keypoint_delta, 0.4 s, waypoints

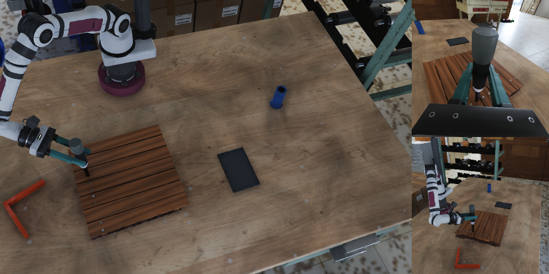R -262 1041 557, 93 31 -21, -22 1 -97, 29. Camera 1210, 7 85 52, 100 -8 0

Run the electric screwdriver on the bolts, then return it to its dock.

R499498496495501481509500537
